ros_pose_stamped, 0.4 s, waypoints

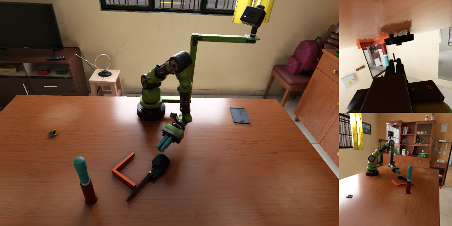R 359 54 76, 80 -58 -17, 59 81 0, 8. Camera 1037 26 797, -79 7 -61, 4 100 5
pose: {position: {x: 0.3593, y: 0.0536, z: 0.0757}, orientation: {x: 0.237, y: 0.728, z: -0.201, w: 0.612}}
gripper: {position: 0.0083}

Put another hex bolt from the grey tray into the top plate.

pose: {position: {x: 0.3847, y: 0.0340, z: 0.0601}, orientation: {x: 0.237, y: 0.728, z: -0.199, w: 0.612}}
gripper: {position: 0.0001}
